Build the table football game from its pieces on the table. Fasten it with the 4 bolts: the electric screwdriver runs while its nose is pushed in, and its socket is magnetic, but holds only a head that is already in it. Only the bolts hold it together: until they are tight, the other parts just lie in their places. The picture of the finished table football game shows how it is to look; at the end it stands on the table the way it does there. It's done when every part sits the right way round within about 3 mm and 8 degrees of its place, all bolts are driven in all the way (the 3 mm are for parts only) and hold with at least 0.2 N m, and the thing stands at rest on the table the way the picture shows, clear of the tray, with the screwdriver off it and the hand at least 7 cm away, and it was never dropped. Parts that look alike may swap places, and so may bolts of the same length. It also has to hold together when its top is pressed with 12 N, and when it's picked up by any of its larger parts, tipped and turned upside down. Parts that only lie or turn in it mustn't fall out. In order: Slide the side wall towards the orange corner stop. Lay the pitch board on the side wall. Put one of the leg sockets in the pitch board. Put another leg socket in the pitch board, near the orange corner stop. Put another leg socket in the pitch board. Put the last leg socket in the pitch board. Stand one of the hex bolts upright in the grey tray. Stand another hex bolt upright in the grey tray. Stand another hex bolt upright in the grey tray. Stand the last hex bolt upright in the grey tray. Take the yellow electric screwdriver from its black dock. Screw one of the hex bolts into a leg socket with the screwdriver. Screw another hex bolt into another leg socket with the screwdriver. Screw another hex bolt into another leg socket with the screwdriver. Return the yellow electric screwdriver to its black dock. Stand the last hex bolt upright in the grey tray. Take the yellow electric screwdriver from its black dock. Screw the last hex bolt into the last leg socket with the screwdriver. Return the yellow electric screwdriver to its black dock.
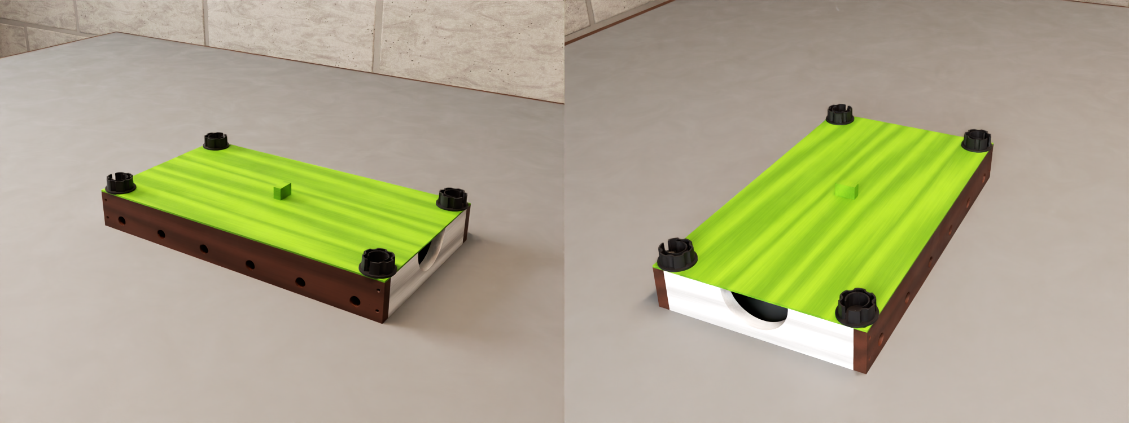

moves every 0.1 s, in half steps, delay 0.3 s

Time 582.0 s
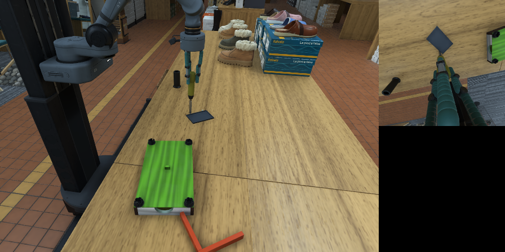C534 R498605496500600500540500408034e448500495

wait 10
R500500500
R499500502
hold
R497502501
hold
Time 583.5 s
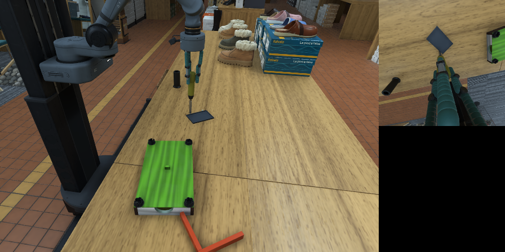C534 R498605496500600500540500408034e448500495

hold
hold
hold
hold
